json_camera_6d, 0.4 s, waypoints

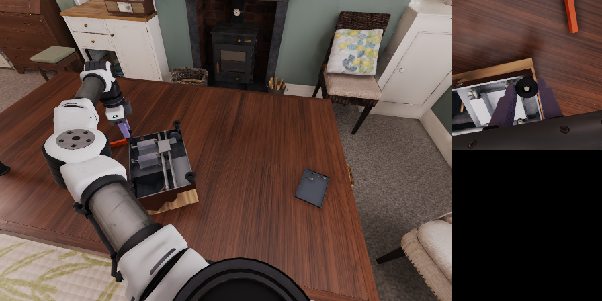R -365 -71 771, 1 70 72, -31 -68 66, 31. Base. Head 11 48. Camera 686, 0 -67 -74
{"arm": {"position": [-0.365, -0.071, 0.771], "rotation": [-0.950, 0.227, -0.214, -0.312, -0.679, 0.665], "gripper": 0.031}, "base": [0.000, 0.000, 0.000], "head": [0.189, 0.839]}

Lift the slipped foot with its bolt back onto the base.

{"arm": {"position": [-0.365, -0.071, 0.772], "rotation": [-0.950, 0.231, -0.210, -0.312, -0.678, 0.666], "gripper": 0.046}, "base": [0.000, 0.000, 0.000], "head": [0.188, 0.839]}
